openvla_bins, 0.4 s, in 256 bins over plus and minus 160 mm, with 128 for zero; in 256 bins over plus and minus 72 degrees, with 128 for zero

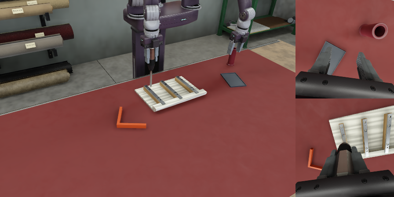R 17 -191 1256, 0 81 58, 88 -27 39, 33. L 506 -280 1515, -8 73 68, 88 -27 40, 60. Base. Camera 1543, 1 -81 -58

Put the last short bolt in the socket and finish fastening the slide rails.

125 137 132 128 128 128 0 128 128 128 128 128 128 163 128 128 128
